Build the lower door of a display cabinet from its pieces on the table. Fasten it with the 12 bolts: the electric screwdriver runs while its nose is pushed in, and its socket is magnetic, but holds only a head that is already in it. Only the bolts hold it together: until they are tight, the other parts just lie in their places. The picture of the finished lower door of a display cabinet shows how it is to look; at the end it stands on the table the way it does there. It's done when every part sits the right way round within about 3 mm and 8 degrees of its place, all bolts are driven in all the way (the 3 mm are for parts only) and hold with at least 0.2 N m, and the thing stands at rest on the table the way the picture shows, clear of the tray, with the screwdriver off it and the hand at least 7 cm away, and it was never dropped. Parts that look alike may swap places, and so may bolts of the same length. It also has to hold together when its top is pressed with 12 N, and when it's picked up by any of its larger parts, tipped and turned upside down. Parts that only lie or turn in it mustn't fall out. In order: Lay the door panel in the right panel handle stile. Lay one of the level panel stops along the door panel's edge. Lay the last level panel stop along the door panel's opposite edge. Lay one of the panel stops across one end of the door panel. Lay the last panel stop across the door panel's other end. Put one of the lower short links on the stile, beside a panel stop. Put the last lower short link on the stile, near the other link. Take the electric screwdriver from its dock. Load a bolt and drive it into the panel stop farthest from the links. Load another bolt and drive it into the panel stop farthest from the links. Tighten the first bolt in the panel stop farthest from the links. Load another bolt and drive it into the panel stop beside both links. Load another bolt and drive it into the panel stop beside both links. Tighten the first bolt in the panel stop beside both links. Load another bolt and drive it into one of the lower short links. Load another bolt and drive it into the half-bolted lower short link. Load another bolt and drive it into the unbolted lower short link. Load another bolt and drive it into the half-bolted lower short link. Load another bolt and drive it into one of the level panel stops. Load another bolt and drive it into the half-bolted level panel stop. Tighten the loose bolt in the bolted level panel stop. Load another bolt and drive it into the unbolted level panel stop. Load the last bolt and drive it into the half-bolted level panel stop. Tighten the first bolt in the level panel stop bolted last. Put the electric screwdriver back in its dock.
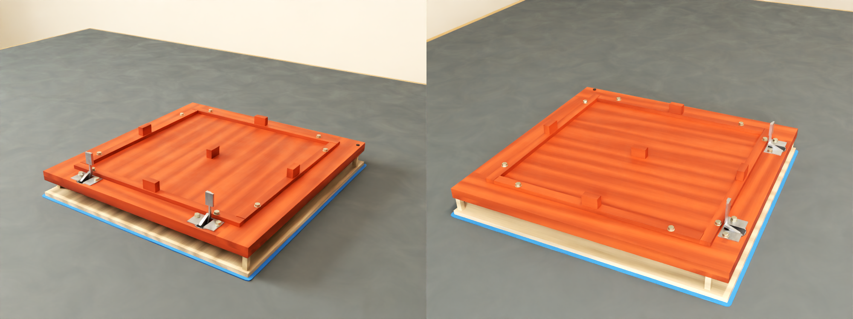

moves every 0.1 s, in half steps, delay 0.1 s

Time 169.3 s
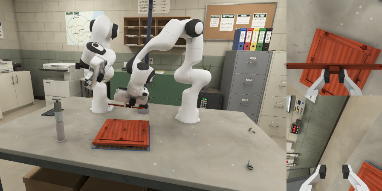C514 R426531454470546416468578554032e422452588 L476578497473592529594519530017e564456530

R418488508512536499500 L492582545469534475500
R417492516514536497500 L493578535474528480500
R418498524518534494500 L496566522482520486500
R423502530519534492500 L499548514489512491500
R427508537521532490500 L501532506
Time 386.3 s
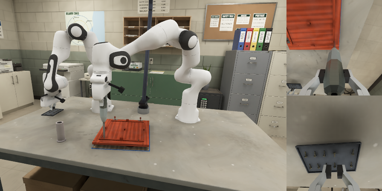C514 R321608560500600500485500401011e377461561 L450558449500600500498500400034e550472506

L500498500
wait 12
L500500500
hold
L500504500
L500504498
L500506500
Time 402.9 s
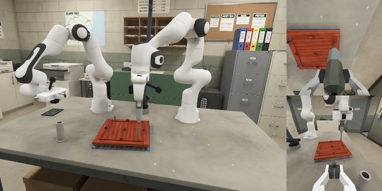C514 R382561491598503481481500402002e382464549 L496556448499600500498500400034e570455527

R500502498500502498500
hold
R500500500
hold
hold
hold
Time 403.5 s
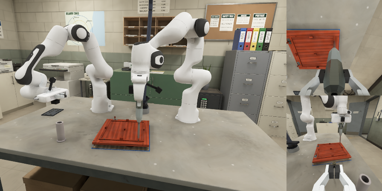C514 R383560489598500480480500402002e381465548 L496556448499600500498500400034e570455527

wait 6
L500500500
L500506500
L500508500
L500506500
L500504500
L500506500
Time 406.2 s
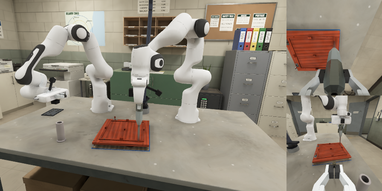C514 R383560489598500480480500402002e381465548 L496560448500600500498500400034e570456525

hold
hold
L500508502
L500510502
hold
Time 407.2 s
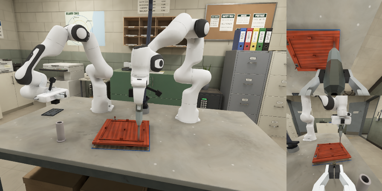C514 R383560489598500480480500402002e381465548 L496560448500600500498500400034e570456525

hold
hold
L500508502
hold
hold
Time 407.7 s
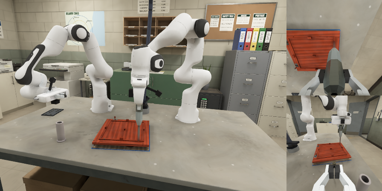C514 R383560489598500480480500402002e381465548 L496560448500600500498500400034e570456525

L500508500
hold
hold
hold
hold
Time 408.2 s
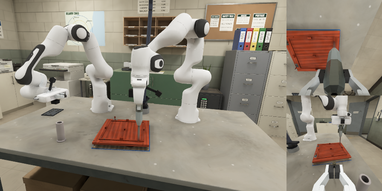C514 R383560489598500480480500402002e381465548 L496560448500600500498500400034e570456524

hold
hold
hold
hold
hold
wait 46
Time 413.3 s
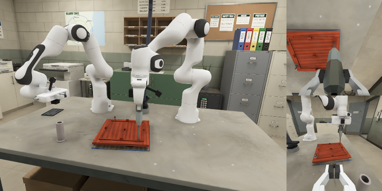C514 R383560489598500480480500402002e381465548 L496560448500600500498500400034e570456524

hold
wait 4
R502500500
R512498497 L500502502
R523498494 L500496502
R545500489 L498486502
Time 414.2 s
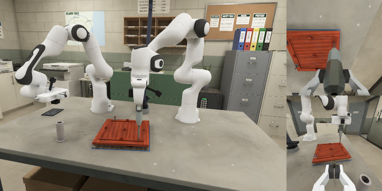C514 R384560489598500480480500402002e382465548 L496560448500600500498500400034e570456525

R565502485 L496474502
R583508484 L487452507
R591514481 L477436512
R597518480 L464432520
R599518480 L452426523
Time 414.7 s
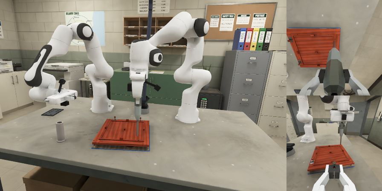C514 R402562485598500480480500402002e388462548 L493552449499600500498500400034e570455529

R599516480 L441428530
R597508480 L437428532
R591498481 L431432537
R583488484 L430434539
R565482487 L428438539
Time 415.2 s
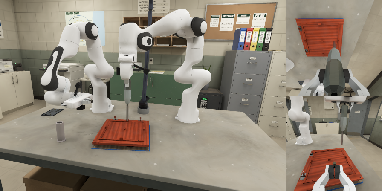C514 R428565480598500480480500402002e396461547 L478533457500600500498500400034e569455532

R547480491 L426440540
R529484493 L422442540
R516488496 L422446540
R506494499 L422450542
L424452544
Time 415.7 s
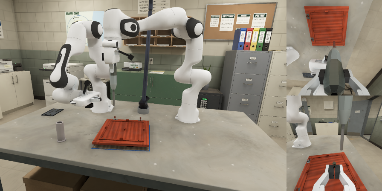C514 R439561478598500480480500402002e401459550 L458518468500600500498500400034e562457527

L428458539
L437466532
L454478523
L471484515
L487492507
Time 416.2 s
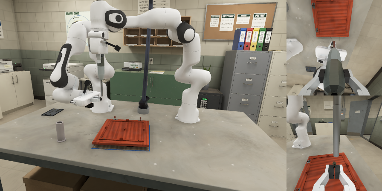C514 R440560478598500480480500402002e401458551 L441508477500600500498500400034e552463521

hold
hold
hold
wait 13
R500498500500500500509
R500494500
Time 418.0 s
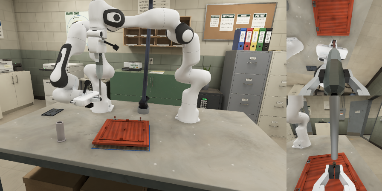C514 R440560478598500480480500402002e401459550 L439507478500600500498500400034e551464520

R500488500
R500486500
R500488500500500500509
R500492500
R500494500
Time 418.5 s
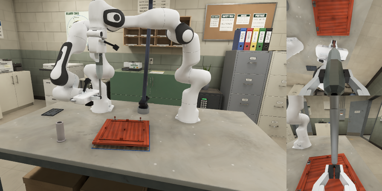C514 R440558478598500480480500402002e401457553 L439507478500600500498500400034e551464520

hold
R500496500
R500496500
hold
hold
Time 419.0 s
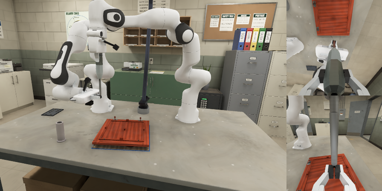C514 R440557478598500480480500402003e402457554 L439507478499600500498500400034e551464520

hold
R500498500500500500509
hold
hold
hold
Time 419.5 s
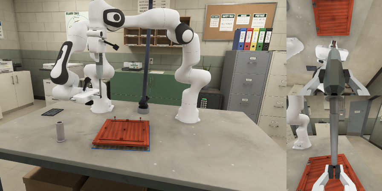C514 R439557478598500480480500402003e402457554 L439507478500600500498500400034e551464520

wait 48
R500500500500500500515
R500500500500500500507
hold
hold
hold
R494502501
R486504503498500500500 L500496500
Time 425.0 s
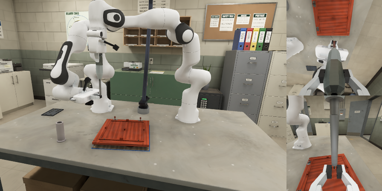C514 R440557478598500480480500402009e402457554 L439507478500600500498500400034e551464520

R470508505494500505500 L500494500
R457512508487498509505 L500492502
R439518510478498518500 L509492505
R425524512468496525500 L521492512
R415526515457494532497 L540498522
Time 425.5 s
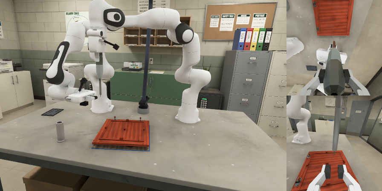C514 R430559480598505480481489402014e399457554 L440506478500600500498500400034e552464521

R411528519451492537500 L558508532
R410528523452488539500 L574520541
R410530525454484539500 L585530544
R412530529454482539500 L589540545
R413528531454480539500 L585546546
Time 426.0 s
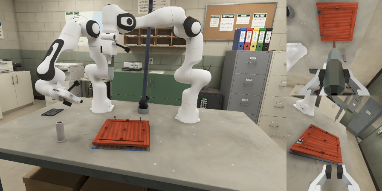C514 R407567485594528482500446416011e395457557 L456511487499600500498500400034e566454537

R413528533454478541500 L583552544
R415530537456474541500 L581554542e543500588
R418530540458472538500 L577558543
R418530544460470538500 L572562541
R418530546462468538500 L572566539
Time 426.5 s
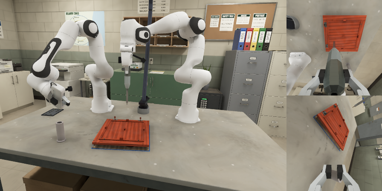C514 R384575494584552483539423450011e393456561 L477525499499600500498500400034e579452561

R420530548464464538500 L566568538
R421532552466462538500 L558568532
R423532554466460538500 L549566527
R423532556467458535500 L534556519
R425532558471456535500 L521544512
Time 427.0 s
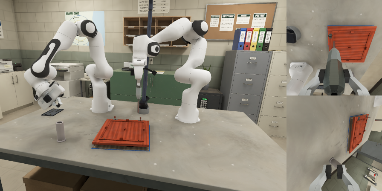C514 R362583507567573487573432496011e391456564 L494544508499600500498500400034e588455573

R428532559475454535500 L511528505
R430530561476454537500 L502514502
R432532563477452534500 L500504500
R434532565481450534500 L500500500
R436532567483448534500
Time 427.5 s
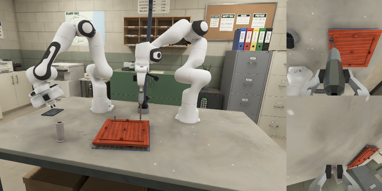C514 R343591523547588490581462544011e388456566 L496552510499600500498500400034e588455573

R436532569485448534500
R441534572489446533500
R443536572493446531500
R447536576495444531500
R451536575497446530500
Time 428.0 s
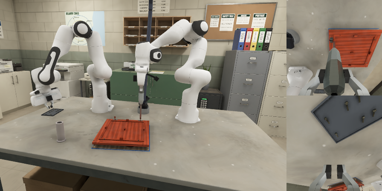C514 R327599542523597495555491583011e383457566 L496552510499600500498500400034e588455573

R459532570499450528500
R468528561502458524500
R478522544502470518500e475514490
R487516529501482510500
R493508513503492506500
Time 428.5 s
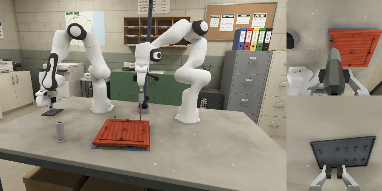C514 R317607558502600499517501599011e375461564 L496552510499600500498500400034e588455573

hold
R502502500
hold
R500500500
hold
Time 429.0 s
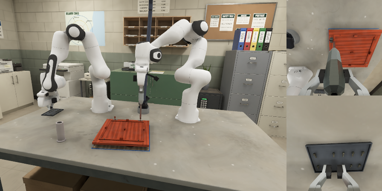C514 R316608560500600500513500599011e374462563 L496552510499600500498500400034e588455572

hold
hold
hold
hold
hold
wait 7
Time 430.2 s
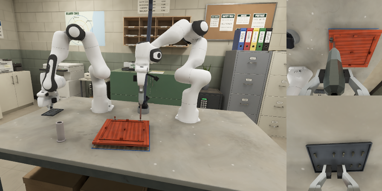C514 R316608560500600500513500599011e374462563 L496552510499600500498500400034e588455572

hold
hold
hold
hold
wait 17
L502500500
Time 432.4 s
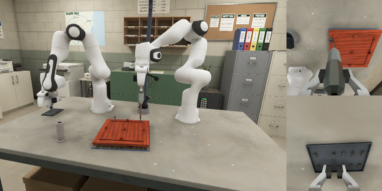C514 R316608560500600500513500599011e374462563 L496552510499600500498500400034e588455572

L502504502
L502508502
L502510502
L502510502
L500510504
